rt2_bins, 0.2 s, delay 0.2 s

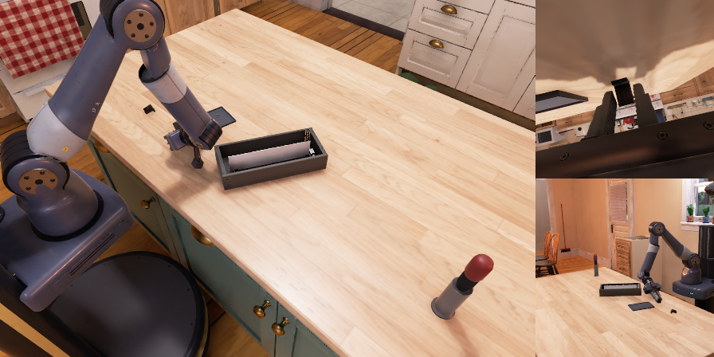R 436 7 23, 21 81 -55, -97 25 0, 25. Base. Camera -132 -682 748, 58 35 -74, 53 -85 0

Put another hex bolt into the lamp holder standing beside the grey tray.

0 128 128 140 128 127 129 198 128 128 128
